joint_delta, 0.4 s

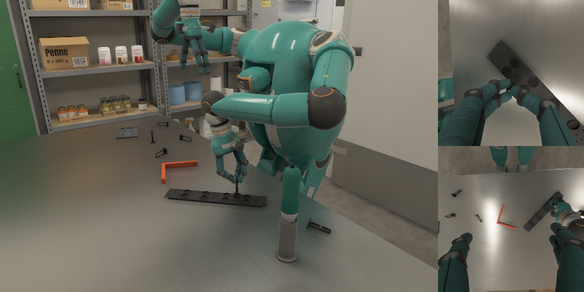R joints 104 38 -47 104 104 -114 3, 371 -27 1130, 0 0 -100, 0 100 0, 126, tips 0 -75 146, 12 74 147, -12 74 147. L joints 66 55 -63 113 -100 99 70, 360 199 828, -20 14 -97, 98 1 -20, 0, tips 0 6 145, 12 -8 147, -12 -5 145. Torso joints 468. Base. Camera 835 908 1259, -48 -80 -36, -86 52 -2

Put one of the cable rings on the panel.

Ri500500500m500500500 L497502500498498495499501t500497499i500504498m500501500
